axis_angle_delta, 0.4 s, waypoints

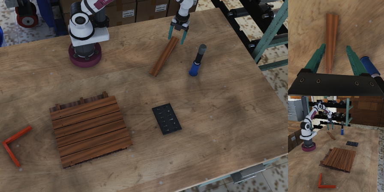R 83 479 80, 4 -5 -100, 70 71 0, 62. Camera 1003 -117 1210, -47 24 -85, 32 94 8

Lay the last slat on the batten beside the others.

position: 3.3 -6.6 -1.4; rotation: 0.65 0.59 -0.48 4.4; gripper: 6.6
